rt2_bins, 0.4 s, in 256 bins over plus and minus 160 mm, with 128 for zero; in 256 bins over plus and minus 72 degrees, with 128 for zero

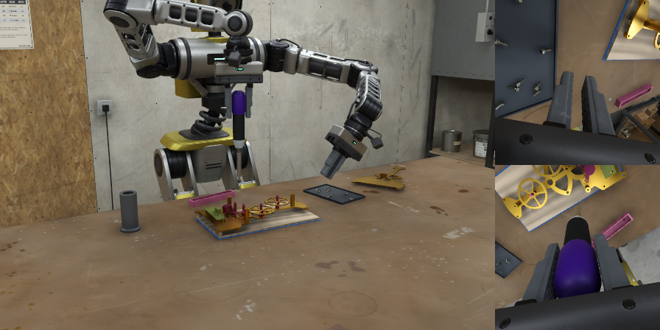R 473 -139 257, -1 0 -100, -34 -94 0, 35. L 480 128 72, -6 -58 -81, 3 -81 58, 11. Base. Camera 1568 -702 450, -85 46 -25, 47 88 -1

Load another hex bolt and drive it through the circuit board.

0 133 88 122 128 128 118 198 133 143 125 160 141 174 230 128 128 128
